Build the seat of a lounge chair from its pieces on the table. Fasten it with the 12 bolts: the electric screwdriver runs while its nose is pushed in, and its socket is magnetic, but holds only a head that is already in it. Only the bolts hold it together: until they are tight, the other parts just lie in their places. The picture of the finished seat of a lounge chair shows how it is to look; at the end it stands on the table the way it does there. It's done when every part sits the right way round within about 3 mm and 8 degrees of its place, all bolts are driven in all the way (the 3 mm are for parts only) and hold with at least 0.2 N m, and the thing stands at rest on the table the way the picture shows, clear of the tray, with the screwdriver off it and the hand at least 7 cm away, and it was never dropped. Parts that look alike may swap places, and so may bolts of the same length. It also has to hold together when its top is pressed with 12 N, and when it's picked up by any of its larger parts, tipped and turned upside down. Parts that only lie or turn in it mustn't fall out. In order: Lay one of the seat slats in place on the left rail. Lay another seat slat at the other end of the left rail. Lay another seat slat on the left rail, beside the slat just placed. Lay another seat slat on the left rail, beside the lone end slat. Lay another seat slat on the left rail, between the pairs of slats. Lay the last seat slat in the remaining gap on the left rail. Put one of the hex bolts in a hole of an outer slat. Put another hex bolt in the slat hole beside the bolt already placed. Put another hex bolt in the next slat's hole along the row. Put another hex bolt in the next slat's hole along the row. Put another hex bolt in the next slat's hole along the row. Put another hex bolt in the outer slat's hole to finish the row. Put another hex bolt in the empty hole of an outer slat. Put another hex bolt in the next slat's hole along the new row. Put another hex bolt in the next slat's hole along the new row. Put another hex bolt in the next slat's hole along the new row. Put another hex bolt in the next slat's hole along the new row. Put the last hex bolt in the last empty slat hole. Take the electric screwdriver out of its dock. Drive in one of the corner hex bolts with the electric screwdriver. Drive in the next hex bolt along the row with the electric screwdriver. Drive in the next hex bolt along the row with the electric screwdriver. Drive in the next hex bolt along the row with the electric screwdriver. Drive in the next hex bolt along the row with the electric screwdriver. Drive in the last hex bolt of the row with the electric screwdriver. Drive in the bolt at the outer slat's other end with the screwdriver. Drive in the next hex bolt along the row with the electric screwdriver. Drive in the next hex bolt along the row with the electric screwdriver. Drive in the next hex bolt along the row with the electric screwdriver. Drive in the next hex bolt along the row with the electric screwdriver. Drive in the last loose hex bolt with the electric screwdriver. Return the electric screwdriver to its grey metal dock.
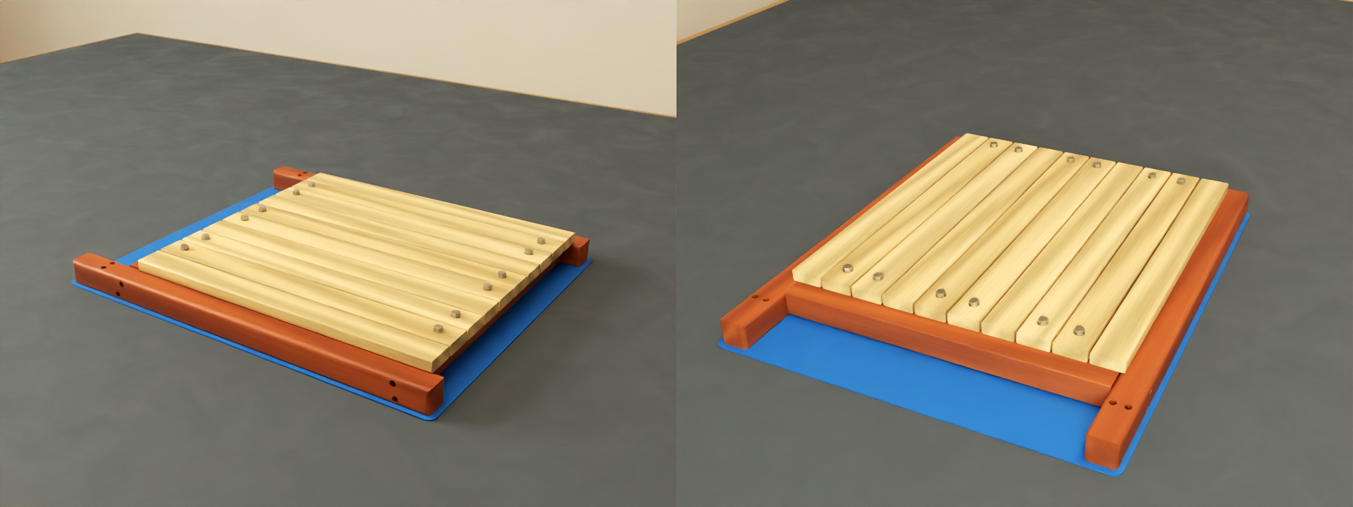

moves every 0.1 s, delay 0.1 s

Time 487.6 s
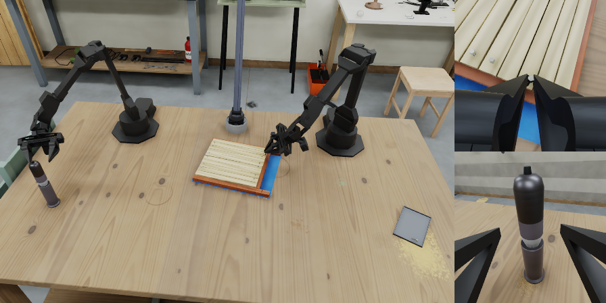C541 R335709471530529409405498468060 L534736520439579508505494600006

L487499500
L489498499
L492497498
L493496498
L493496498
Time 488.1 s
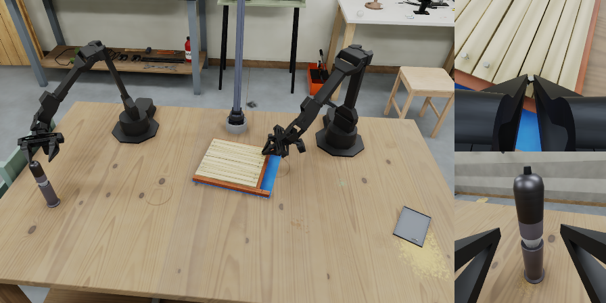C541 R335709471530529409405498468060 L532738520438578508505494600006

L493497497
hold
L493497497
hold
L494496498
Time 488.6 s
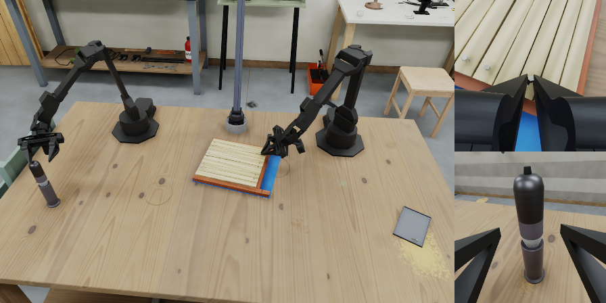C541 R335709471530529409405498468060 L531738520438578508505494600006

hold
hold
L495495497498501501500
L496495498498502501500
hold
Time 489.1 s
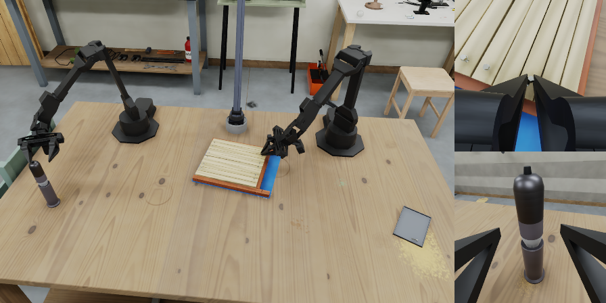C541 R335709471530529409405498468060 L531738520439579508506495600006

hold
L496495498499501501500
hold
L496496498499501501500
hold
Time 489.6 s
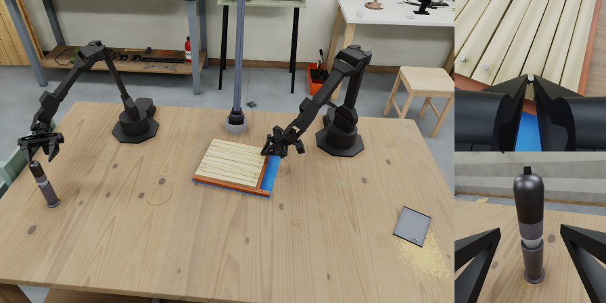C541 R335709471530529409405498468060 L531738520439579508507495600006

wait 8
L499498498501500502500
L501500499503498504500
L503501500506497508500
L504502501508495511500
L504502501509494513500
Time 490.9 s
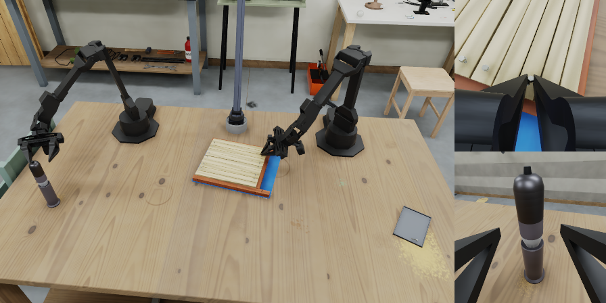C541 R335709471530529409405498468060 L531739520435576510508493599006

L503501501509493514500
L503502500507494511500
L502502499505495507500
L502502499
L501502499502498501514
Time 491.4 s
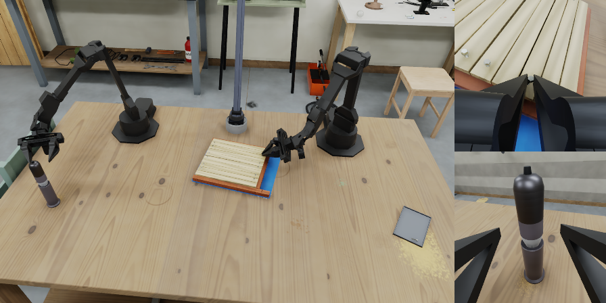C541 R335709471530529409405498468060 L532740521424564512503486599006

L501501499501499501507
hold
L502499497
L502495498499499501504
L505491497
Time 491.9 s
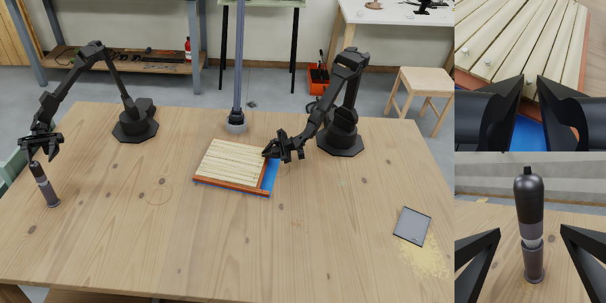C541 R335709471530529409405498468060 L532740521424563512503485599013

L508488497
L508485495
L506485496
L504487497
hold
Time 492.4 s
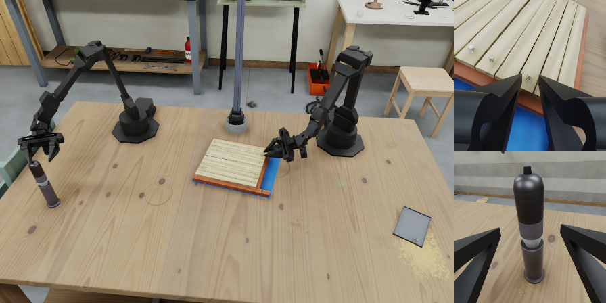C541 R335709471530529409405498468060 L534738520424564511502485599017

hold
hold
hold
hold
hold
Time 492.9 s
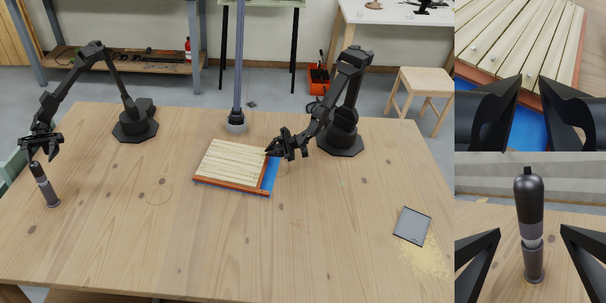C541 R335709471530529409405498468060 L535737520424564512503485599017

hold
hold
hold
hold
hold
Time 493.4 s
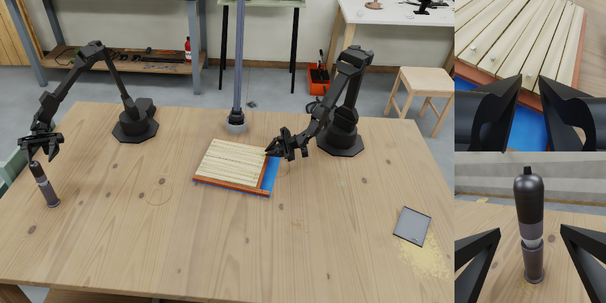C541 R335709471530529409405498468060 L535737520424564512503485599017

hold
hold
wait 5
L498489497
L496484495499499503500
L496475491500497505500
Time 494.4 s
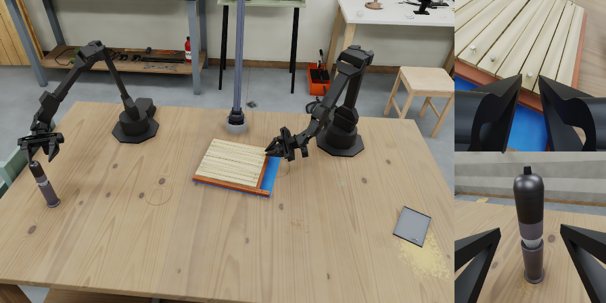C541 R335709471530529409405498468060 L535737521424564512502485599017

L496465486502496507500
L498456477506492508500
L500451467511489508500
L502453455517486505500
L505460445521485502500
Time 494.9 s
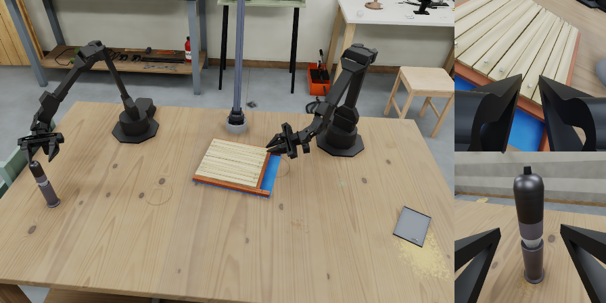C541 R335709471530529409405498468060 L536727515420559511494473596017

L510468438523484499500
L514477434524484496496
L520483432524483494500
L525488432523483492500
L531492433521483491500
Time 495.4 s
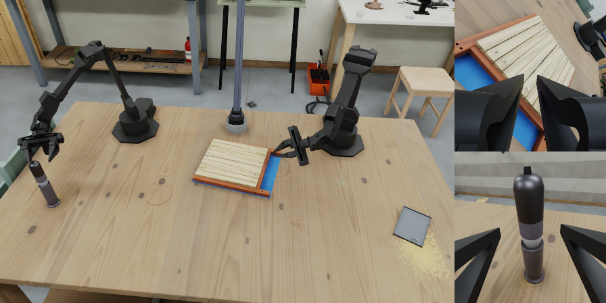C541 R335709471530529409405498468060 L540718494420558513473445579013

L535495435520483490500
L539498437519482489500
L542500440518481489500
L546503443517481488500
L551505445516481488500
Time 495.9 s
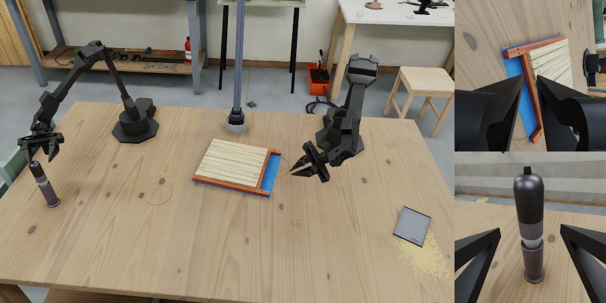C541 R335709471530529409405498468060 L556719469427567513444430545013

L555506448516480488500
L558506449515479488500
L559506452515479488500
L559507454514479488500
L560507458514479488500
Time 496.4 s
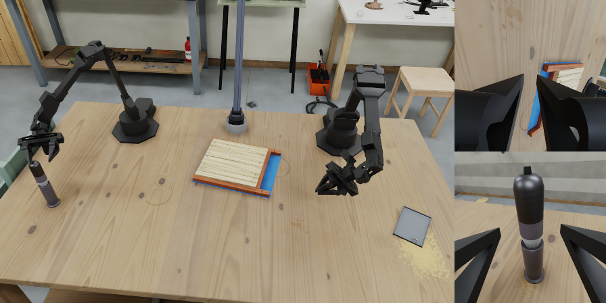C541 R335709471530529409405498468060 L578724451436576512425435508013

L562506461513479488500
L563505465512478488500
L565505467512478488500
L566506470512477488500
L567506472511477488500
